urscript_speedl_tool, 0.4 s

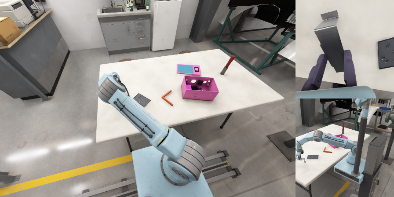R -246 709 597, 0 100 1, 69 -1 72, 36. Base. Camera 1563, 0 78 63, 100 0 0

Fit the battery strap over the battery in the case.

speedl(in_tool([-0.118, 0.167, -0.070, 0.01, 0.00, -0.73]), a=5)
rq_move(255)
set_base([0.000, 0.000, 0.000])
